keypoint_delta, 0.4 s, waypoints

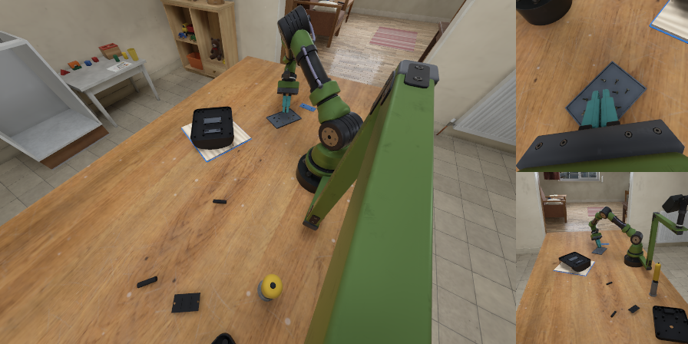R 132 494 723, -7 79 -61, -99 0 11, 6. Camera 537, 0 81 59, 100 0 0

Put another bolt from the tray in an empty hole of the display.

R522501499450498504465498514
